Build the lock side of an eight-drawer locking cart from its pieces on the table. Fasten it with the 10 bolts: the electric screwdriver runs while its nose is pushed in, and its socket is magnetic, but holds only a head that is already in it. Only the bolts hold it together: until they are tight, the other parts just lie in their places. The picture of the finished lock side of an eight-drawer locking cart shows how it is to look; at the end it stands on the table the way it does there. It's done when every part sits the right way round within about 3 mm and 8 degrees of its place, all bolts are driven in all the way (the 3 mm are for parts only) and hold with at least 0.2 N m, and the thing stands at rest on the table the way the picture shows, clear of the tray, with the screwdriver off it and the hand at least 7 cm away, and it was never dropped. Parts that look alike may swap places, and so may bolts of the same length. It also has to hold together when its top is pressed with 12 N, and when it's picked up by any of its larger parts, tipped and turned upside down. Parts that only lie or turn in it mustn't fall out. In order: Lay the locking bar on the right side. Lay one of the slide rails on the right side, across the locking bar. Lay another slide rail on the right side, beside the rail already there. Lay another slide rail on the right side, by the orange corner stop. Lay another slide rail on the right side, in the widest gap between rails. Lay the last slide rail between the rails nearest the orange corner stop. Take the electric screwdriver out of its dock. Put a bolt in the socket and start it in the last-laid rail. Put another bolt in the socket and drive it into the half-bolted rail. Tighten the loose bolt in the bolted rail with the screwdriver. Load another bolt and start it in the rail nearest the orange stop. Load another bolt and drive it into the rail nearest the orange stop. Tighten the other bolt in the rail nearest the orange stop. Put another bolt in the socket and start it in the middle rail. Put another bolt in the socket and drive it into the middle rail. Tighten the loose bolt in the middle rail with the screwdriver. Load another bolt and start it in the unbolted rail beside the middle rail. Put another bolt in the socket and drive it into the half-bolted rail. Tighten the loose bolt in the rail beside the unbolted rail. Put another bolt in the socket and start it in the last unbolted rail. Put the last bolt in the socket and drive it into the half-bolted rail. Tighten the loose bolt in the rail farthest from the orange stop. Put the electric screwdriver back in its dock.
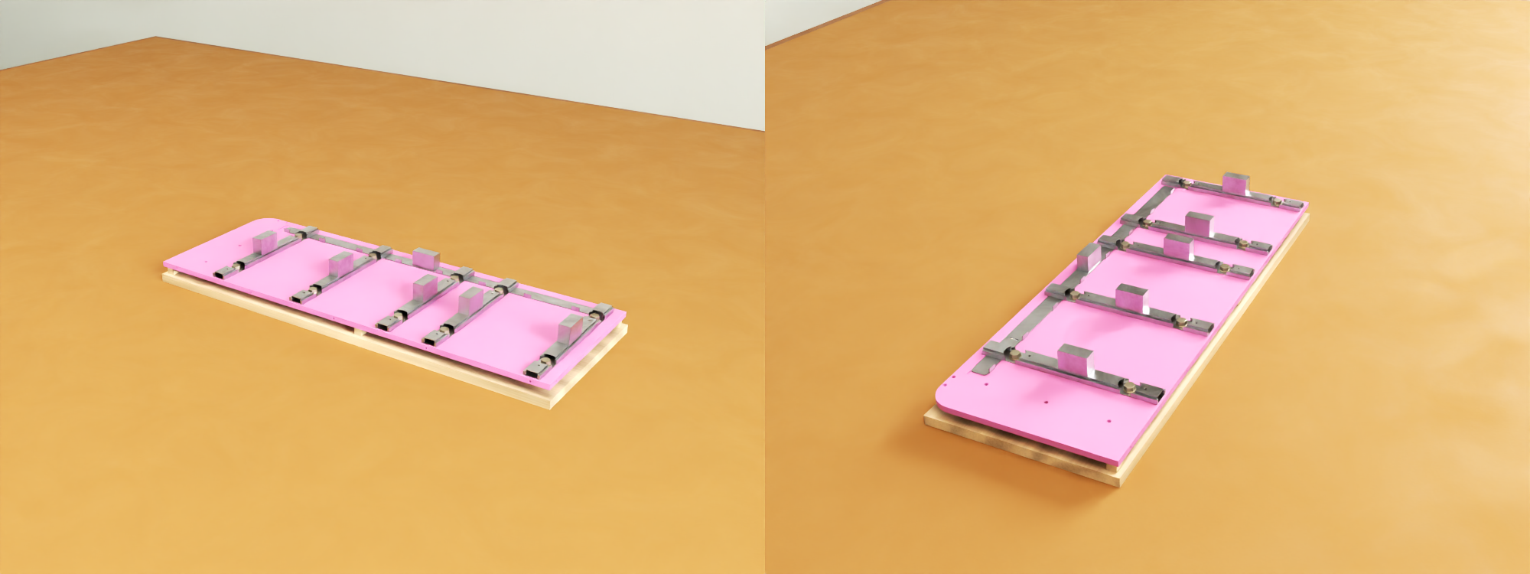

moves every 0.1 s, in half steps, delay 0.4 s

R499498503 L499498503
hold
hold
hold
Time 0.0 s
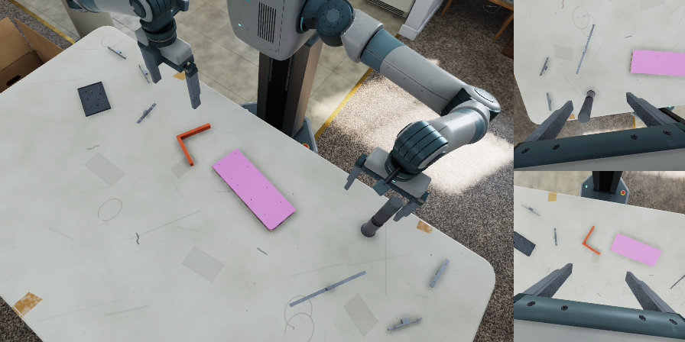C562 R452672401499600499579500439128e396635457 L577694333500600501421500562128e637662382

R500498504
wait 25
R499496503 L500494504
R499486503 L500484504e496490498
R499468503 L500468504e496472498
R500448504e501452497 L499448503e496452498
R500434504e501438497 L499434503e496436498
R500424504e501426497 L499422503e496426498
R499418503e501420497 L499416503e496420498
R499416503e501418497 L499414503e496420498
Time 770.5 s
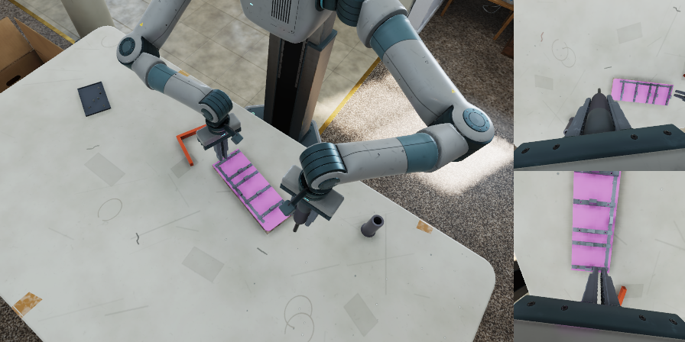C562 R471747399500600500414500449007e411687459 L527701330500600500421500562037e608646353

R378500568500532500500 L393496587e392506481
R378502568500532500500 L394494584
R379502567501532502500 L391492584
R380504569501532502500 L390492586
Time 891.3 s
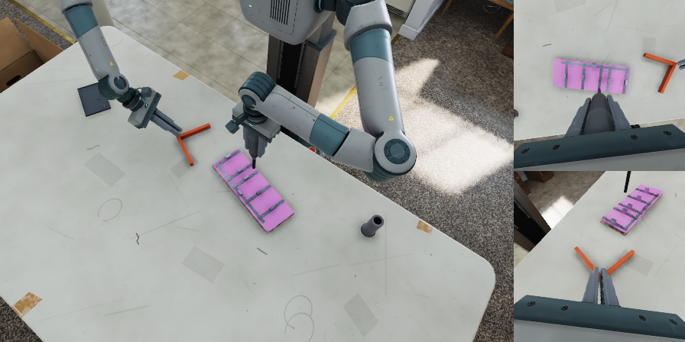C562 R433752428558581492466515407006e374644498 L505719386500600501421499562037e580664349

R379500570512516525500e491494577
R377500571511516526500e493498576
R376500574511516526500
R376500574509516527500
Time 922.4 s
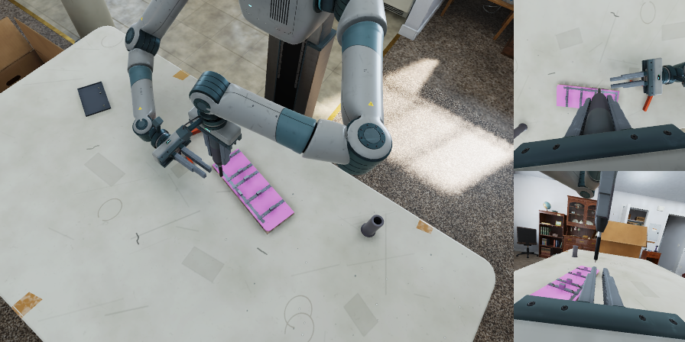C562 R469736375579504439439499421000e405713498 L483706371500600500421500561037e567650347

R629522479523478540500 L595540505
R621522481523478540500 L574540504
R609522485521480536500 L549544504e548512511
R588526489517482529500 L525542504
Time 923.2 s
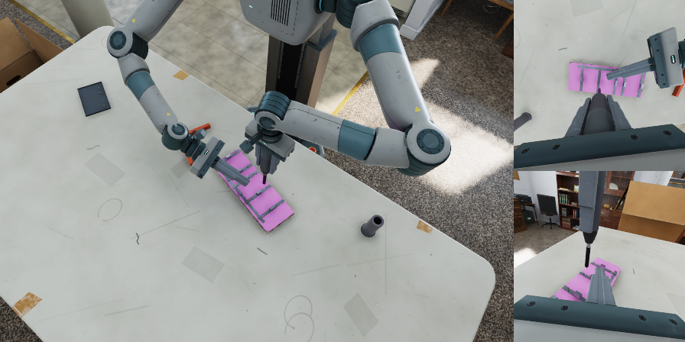C562 R503742368582542461457499410000e406687462 L515722372500600501421499562037e597657350

R504522502 L499500503
hold
R501502502
hold
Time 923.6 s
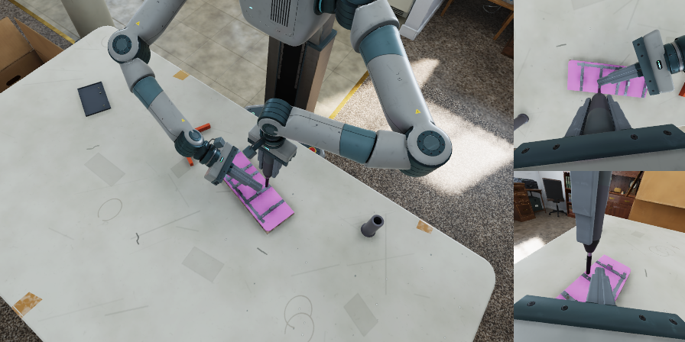C562 R510750367580550467462500408000e411687456 L515727372500600501421499562037e597658351

hold
hold
hold
hold
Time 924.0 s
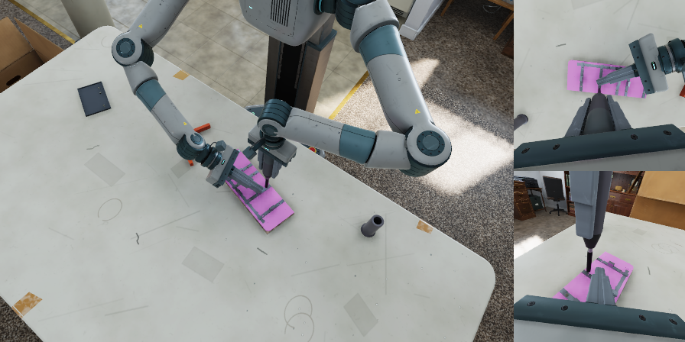C562 R510751367580550467462500408000e412688456 L515727372500600501421499561037e597659351

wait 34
R499498503
R499502503 L501498502
R499504503 L501500502
R502506503 L502502503
R502508503 L500502504
R502508503 L500502504
R499510503 L500502504
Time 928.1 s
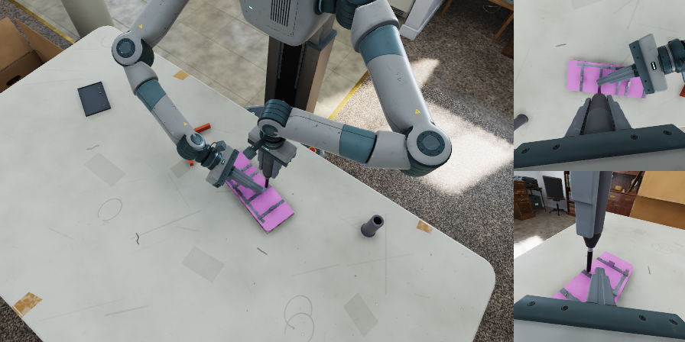C562 R510752367580550467462500408000e412688456 L515727372500600501421499562037e597659351

R498512504 L499502503
R498510504 L499502503
R499508505 L498502501
hold
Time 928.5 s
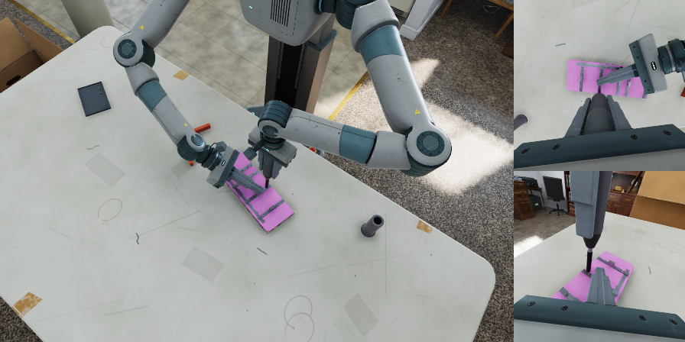C562 R510752367580549466462499408000e412689456 L515728373500600501421499561037e597659351

hold
R498506504 L501496502
L501498502
L502500503
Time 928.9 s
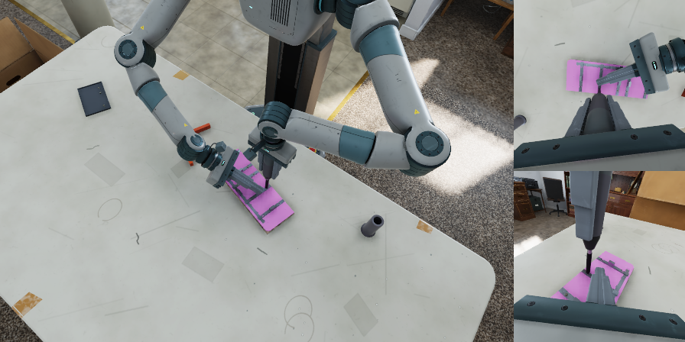C562 R510752367580549466462499408000e413690457 L515730372500600501421499561037e597660351

L499500503
L499500503
R500506504
hold
hold
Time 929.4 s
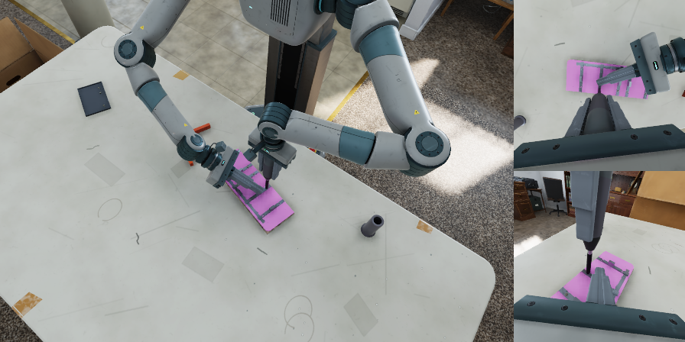C562 R510752367580549466462499408000e412690457 L516730373500600501421499561037e597660351

hold
hold
Re515536519 Le500542512
hold
hold
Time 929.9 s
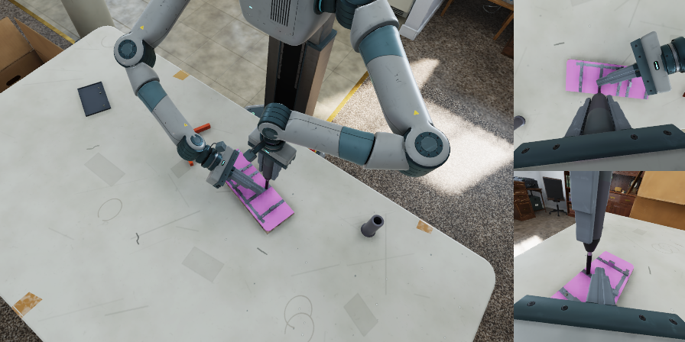C562 R510752367580549466462499408000e412690457 L515731373500600501421499562037e597660351

hold
hold
hold
hold
hold
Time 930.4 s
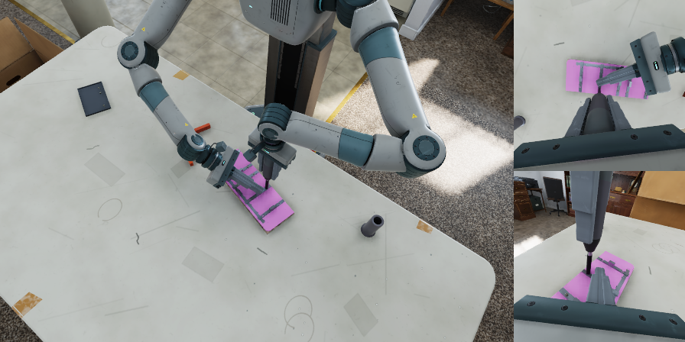C562 R510752367580549466462499408000e414694459 L515730373500600501421499561037e598666353

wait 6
L499498503
L499500503
L499504503
L501506502
hold
hold
hold
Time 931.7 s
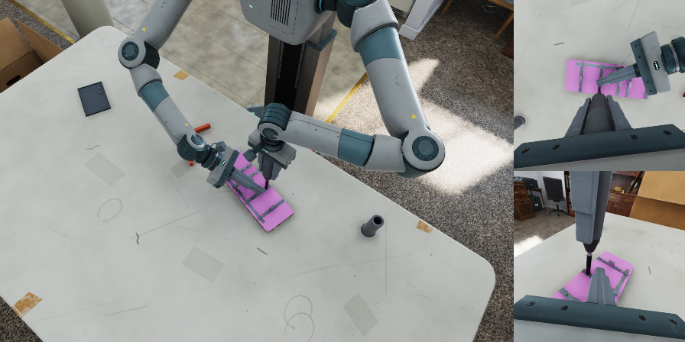C562 R510752367580549466462499408000e414694459 L515731373500600501421499561037e598666353

hold
hold
hold
hold
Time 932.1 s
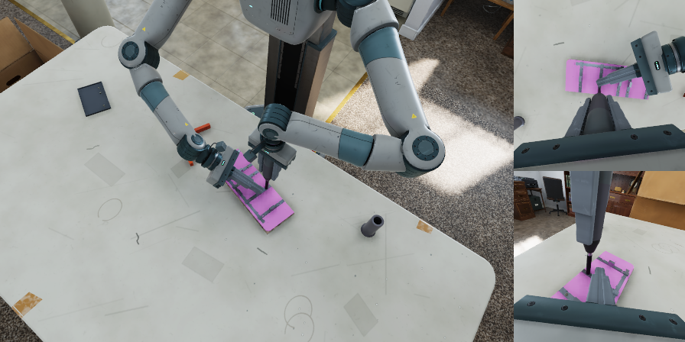C562 R510752367580549466462499408000e414694459 L515731373500600501421499562037e598666353

hold
L499504503
hold
hold
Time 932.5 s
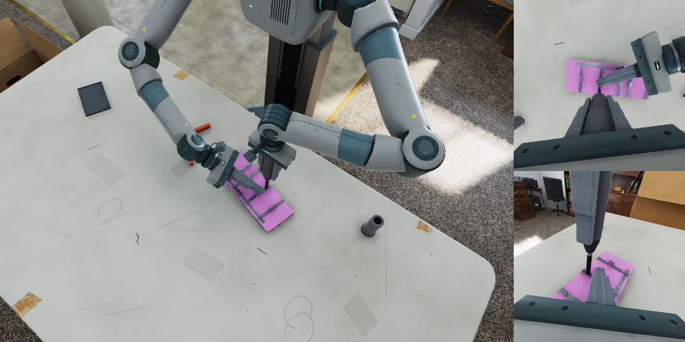C562 R510752367580549466462499408000e414694459 L515731373500600501421499562037e598666353

L501502502
hold
hold
hold
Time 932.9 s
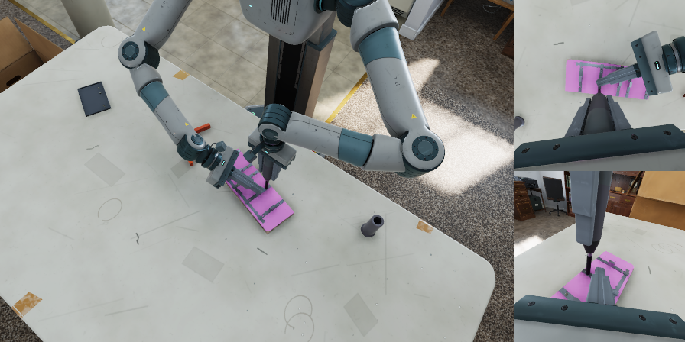C562 R510752367580549466462499408000e414694459 L515731373500600501421500561037e598666353

hold
Le498528508
hold
hold
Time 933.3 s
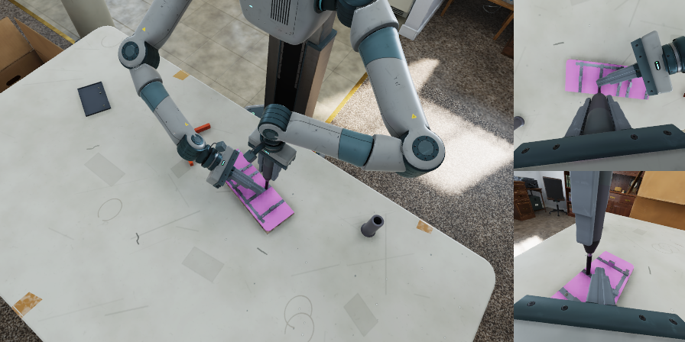C562 R510752367580549466462499408000e414694459 L515731373500600501421499561037e598666353

hold
hold
hold
hold
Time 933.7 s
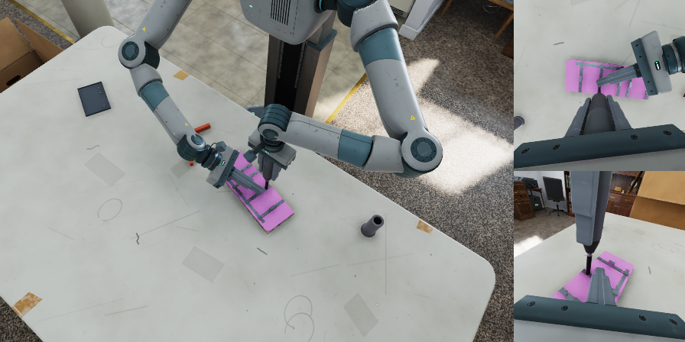C562 R510752367580549466462499408000e414694459 L515731373500600501421499561037e598669354

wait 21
R499508503 L500500504
L500498504
L502494503
L502490503
R499510505 L502488503
hold
